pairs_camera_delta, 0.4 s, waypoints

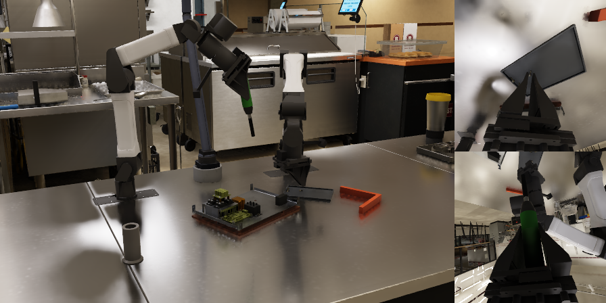R 53 -163 1457, 77 61 19, -3 -26 96, 30. L 239 97 1575, 0 97 25, 47 22 -85, 9. Camera 1307, -2 -96 -26

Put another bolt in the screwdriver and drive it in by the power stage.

R: rotation rx=+0.0 ry=+0.0 rz=+0.1 grip=-10 | L: position x=+2 y=-9 z=+15 rotation rx=-0.5 ry=-27.6 rz=-7.1
